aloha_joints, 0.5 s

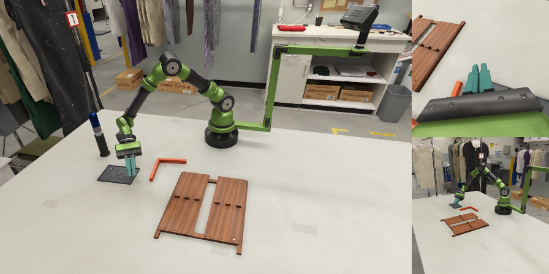R joints 47 44 -12 100 53 77 20, 397 -277 62, 69 40 -60, 51 -86 1, 6. Camera 987 174 691, -80 -21 -56, -24 97 -2
[0.821, 0.760, -0.204, 1.749, 0.923, 1.338, 0.346, 0.06]

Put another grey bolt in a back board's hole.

[0.482, 0.785, -0.181, 1.464, 0.337, 1.444, 0.466, 0.00]
